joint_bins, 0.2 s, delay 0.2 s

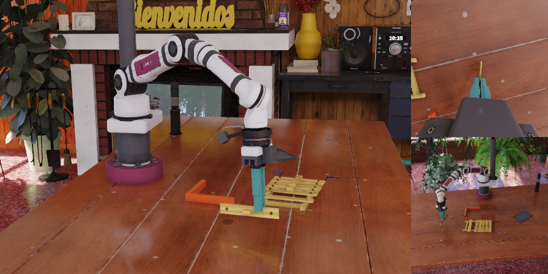R joints 42 63 52 -21 70 -42, 422 -388 69, 6 -8 -99, -32 -94 6, 2. Camera 556 -1611 514, -20 95 -23, 98 20 -1

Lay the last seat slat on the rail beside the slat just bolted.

132 134 115 132 151 176 10
